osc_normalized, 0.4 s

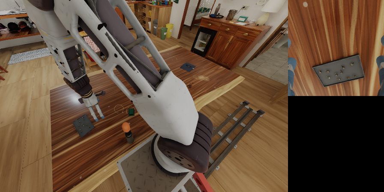R 719 211 863, 0 0 -100, -99 11 0, 126, tips 18 -74 147, 18 74 147, -18 74 147, -18 -74 147. Base. Head -34 50. Camera 261 147 1408, 53 -36 -77, -56 -83 0

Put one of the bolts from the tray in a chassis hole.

[0.048, 0.430, -0.090, -0.005, -0.006, 0.120, -1.00, 0.000, 0.000, 0.000, 0.000, 0.000, 0.000, 0.000, 0.000, 0.000, 0.000, 0.000, 0.000, 0.000, 0.000, 0.000, 0.000, 0.000]
